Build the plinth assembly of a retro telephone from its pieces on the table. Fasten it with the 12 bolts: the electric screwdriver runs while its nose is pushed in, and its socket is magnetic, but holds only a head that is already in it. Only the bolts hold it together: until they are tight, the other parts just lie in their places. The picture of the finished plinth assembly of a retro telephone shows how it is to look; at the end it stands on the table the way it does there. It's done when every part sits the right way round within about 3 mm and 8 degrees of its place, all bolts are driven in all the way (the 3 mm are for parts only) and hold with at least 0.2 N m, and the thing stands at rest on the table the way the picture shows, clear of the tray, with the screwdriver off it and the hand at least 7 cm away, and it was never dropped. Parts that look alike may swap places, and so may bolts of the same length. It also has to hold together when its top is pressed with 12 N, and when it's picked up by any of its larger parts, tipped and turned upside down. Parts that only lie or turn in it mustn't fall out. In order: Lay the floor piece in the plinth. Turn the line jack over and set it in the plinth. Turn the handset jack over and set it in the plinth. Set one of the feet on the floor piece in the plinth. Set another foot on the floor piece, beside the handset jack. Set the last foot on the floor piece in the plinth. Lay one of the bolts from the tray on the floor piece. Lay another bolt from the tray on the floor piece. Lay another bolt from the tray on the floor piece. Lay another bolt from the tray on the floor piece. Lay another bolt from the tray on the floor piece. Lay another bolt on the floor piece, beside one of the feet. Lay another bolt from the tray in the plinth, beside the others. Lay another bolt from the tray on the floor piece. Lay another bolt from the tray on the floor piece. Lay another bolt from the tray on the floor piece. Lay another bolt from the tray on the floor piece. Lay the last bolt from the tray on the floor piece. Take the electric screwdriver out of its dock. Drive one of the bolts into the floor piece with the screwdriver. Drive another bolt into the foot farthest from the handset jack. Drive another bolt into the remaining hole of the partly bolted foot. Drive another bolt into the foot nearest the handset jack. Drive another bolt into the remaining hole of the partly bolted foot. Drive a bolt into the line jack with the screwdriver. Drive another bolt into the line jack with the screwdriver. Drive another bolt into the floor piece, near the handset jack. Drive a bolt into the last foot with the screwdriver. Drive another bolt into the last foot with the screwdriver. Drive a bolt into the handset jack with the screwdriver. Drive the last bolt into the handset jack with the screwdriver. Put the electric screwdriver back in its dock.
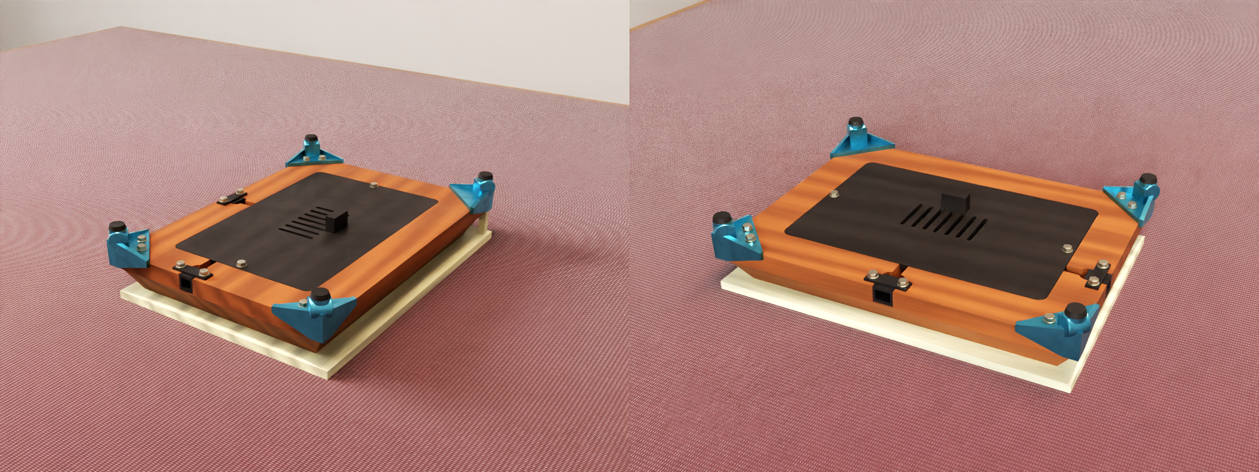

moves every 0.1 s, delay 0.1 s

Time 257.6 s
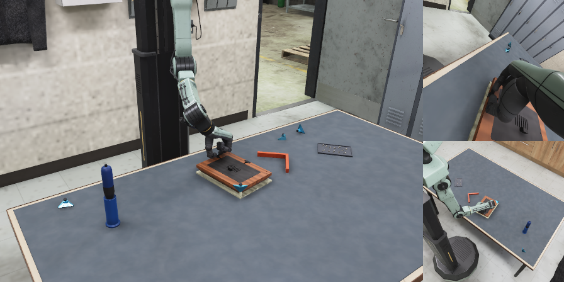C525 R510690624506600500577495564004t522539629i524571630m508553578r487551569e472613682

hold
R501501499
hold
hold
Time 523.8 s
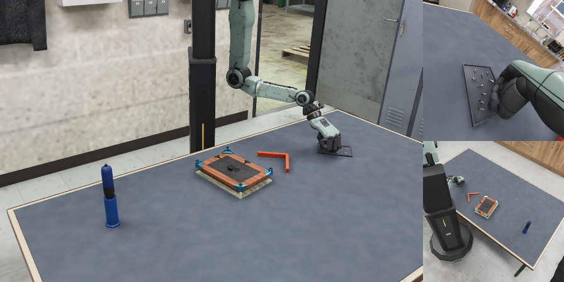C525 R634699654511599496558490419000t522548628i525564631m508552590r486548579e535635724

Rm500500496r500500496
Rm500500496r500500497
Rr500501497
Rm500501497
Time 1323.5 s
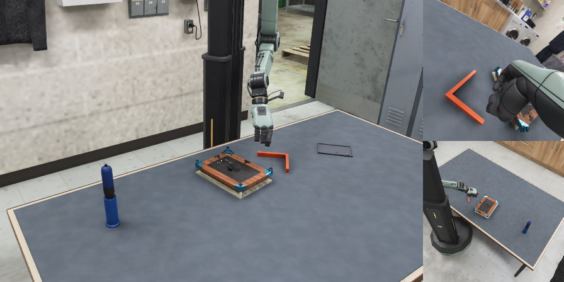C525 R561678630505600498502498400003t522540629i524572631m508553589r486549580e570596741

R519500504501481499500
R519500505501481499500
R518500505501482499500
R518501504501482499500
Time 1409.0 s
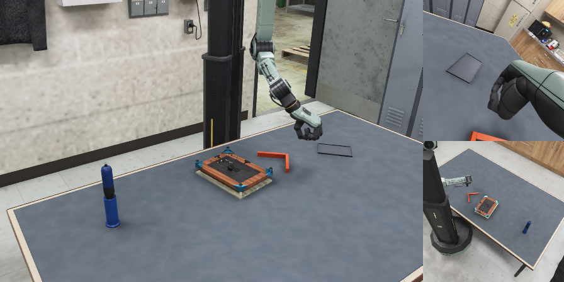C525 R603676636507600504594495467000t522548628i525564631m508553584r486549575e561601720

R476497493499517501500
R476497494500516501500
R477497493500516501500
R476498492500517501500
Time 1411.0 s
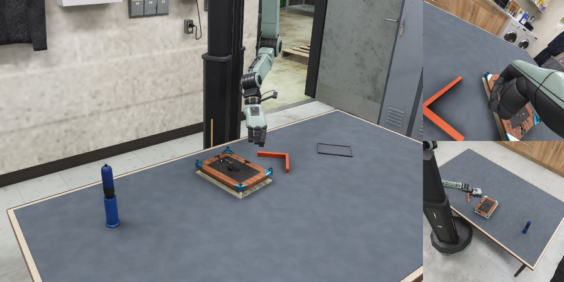C525 R551674618506600495496495400000t522548628i525563631m508553584r486549575e570599730

R476504492500516501500
R477506492500517501500
R477509492500516501500
R478512492501516501500
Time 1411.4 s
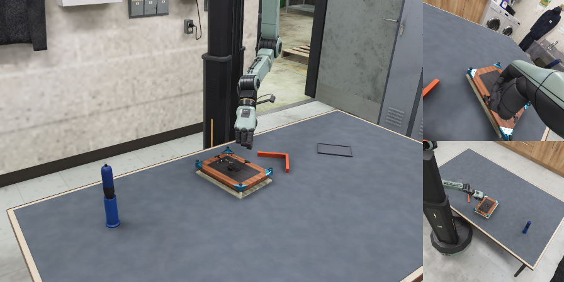C525 R540675614505600493471495404000t522548628i525563631m508553584r486549575e570600726

R482514493500514501500
R488515495500509501500
R494512497500505501500
R498506499
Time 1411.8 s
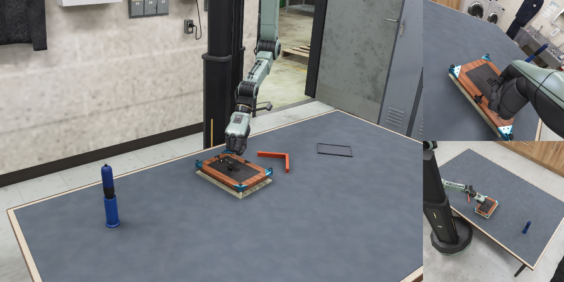C525 R532681611504600493453495412000t522548628i525563631m508553584r486549575e568601721

hold
hold
hold
hold
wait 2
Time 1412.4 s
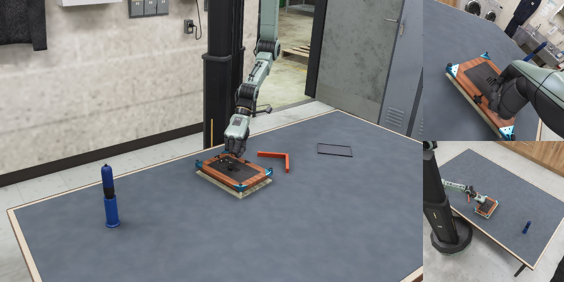C525 R532683611503600493452495413000t522548628i525563631m508553584r486549575e567601721

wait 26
R500501500
R500509500
R500517500
R500515500
R499509500
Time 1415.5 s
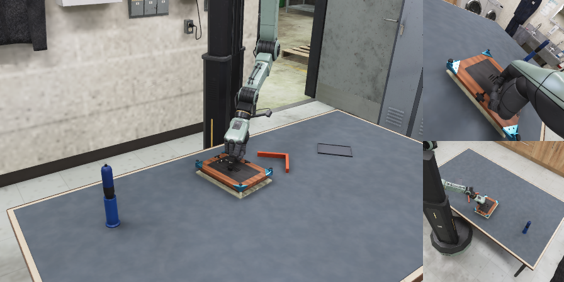C525 R532688611503600493452495413000t522548628i525563631m508553584r486549575e567601719

R499506501
R500505501
hold
hold
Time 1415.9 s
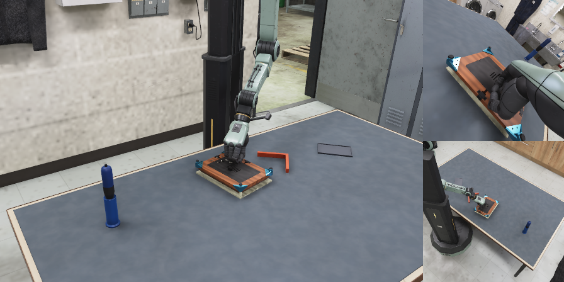C525 R532690611503600493452495413000t522548628i525563631m508553584r486549575e567601718

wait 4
Ri500499500
Rt500499500i500501500
hold
Rt500498500i500503500
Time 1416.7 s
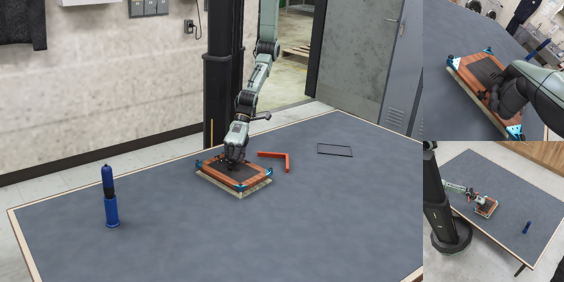C525 R532690611503600493452495413000t522548628i525564631m508553584r486549575e567601718

Rt500495500i499506500m500500503r500500502
Rt500495500i499506500m500500504r500500503
Rm500500504r500500503
Rr500500502
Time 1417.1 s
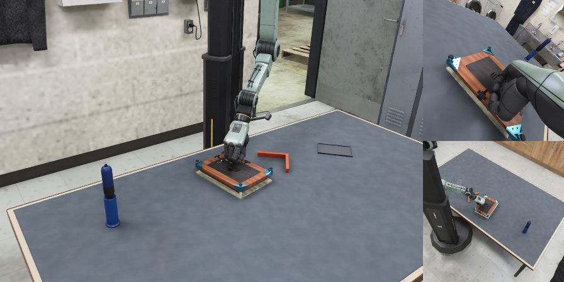C525 R532690611503600493452495413000t522543628i524569631m508553587r486549577e567601718

Rr500500502
hold
R500497500
R500493501
R497489503
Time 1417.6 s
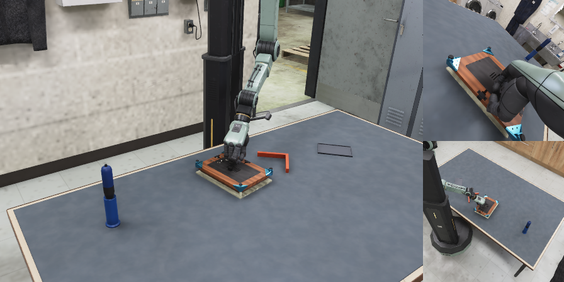C525 R532689611503600493452495413001t522542628i524571631m508553589r486549580e567601719

R494488504
R492488504
R492491505
R495495503
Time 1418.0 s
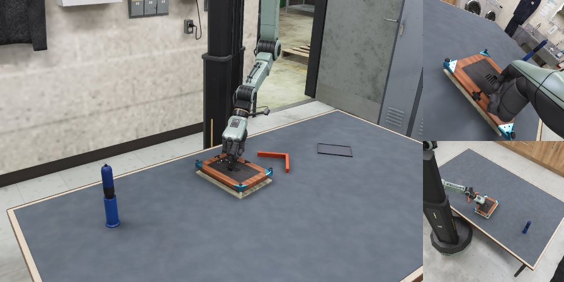C525 R529684612503600493452495413001t522542628i524571631m508553589r486549580e568601721

hold
hold
hold
hold
hold
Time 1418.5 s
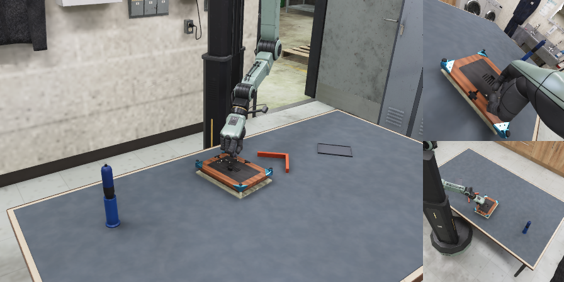C525 R528683613503600493452495413001t522542628i524571631m508553589r486549580e569601721

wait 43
R500498500
R500493500
R500488500
R499484500
R499484500
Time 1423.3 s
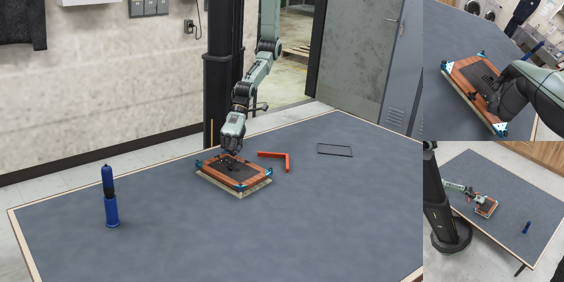C525 R528680613503600493452495413001t522542628i524571631m508553589r486549580e569601722

R500490499
hold
R500500500
hold
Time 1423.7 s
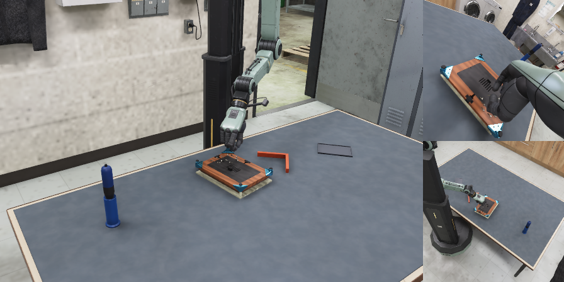C525 R528676613503600493452495413001t522542628i524571631m508553589r486549580e569600723

hold
Rt507503502i500503500m499500502
Rt528514503i501510499m499504512r500501506
Rt548531494i502514497m498515526r499508522
Rt549548479i505519497m498534533r497527538
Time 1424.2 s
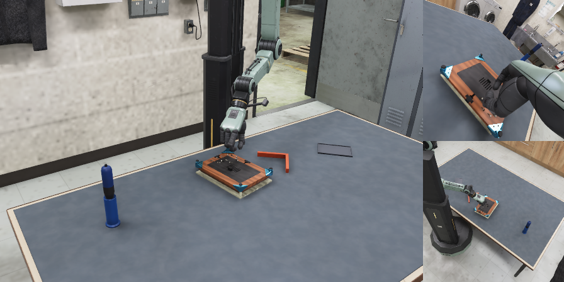C525 R528676613503600493452495413000t542550632i525578630m507555598r486549584e569600723

Rt529556465i504511497m499541529r496541536
Rt507543470i504510498m500526515r498530520
Rt495522484m501516506r500515507
Rt495507496i501504499r500509502
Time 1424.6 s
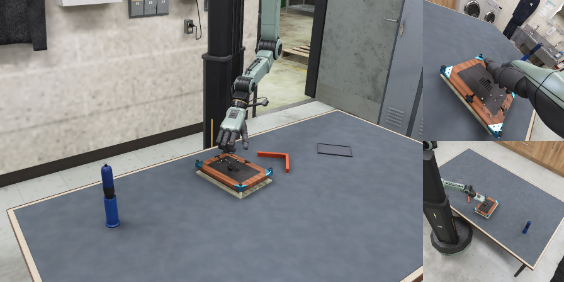C525 R528676613503600493452495413000t583611597i530594626m506595632r483587625e569600723

Rt498502500m500505501
Rt500501500
hold
hold
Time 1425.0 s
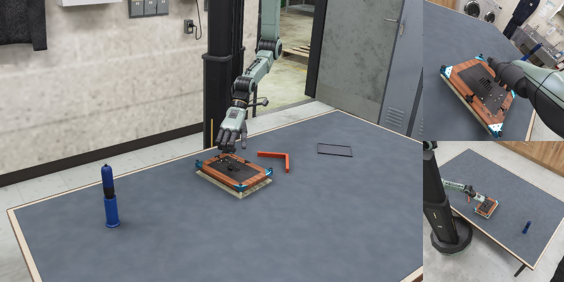C525 R528676613503600493452495413000t579614596i530597625m506601633r483595626e569600723

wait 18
B500500499
R498500500 B500500495
R496500500500501500500 B500500489
R493500501500502500500 B500500482
R491500502500503500500 B500500475
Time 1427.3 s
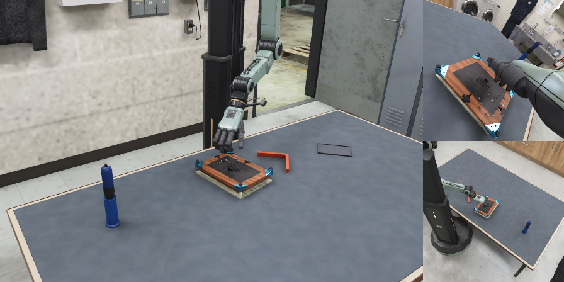C525 R525676614502600493449495414000t579614596i530597625m506601633r483595626e570600722

R490500502500503500500 B500500469
R490500503500503500500 B500500463
R491500503500503500500 B500500458
R491500503500503500500 B500500453
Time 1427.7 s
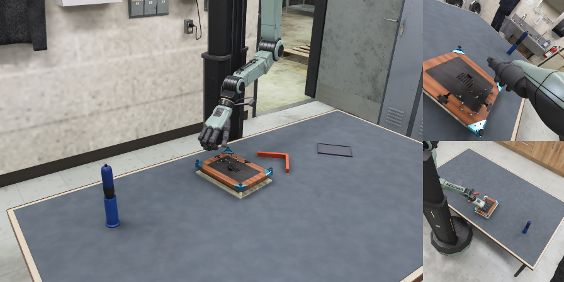C525 R510676618502600492437495423000t579614596i530597625m506601633r483595626e570601719

R492500503 B500500449
R493500503501502500500 B500500444
R494499503 B500500441
R494499504500502500500 B500500437
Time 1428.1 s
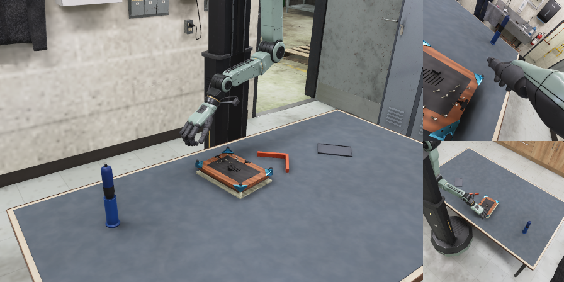C525 R492676626500600493423496436000t579614596i530597625m506601633r483595626e570601713

R495500504 B500500435
R497500503500502501500 B500500434
R498500502 B500500433
R498500501 B500500432
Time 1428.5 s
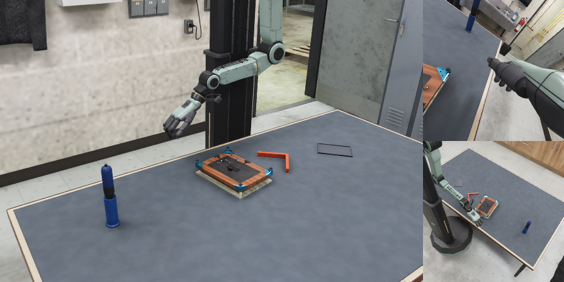C525 R473676640498600493411495455000t579614596i530597625m506601633r483595626e570601708

R498500501 B500500432
B500500433
R501500500 B500500434
R502500499 B500500436
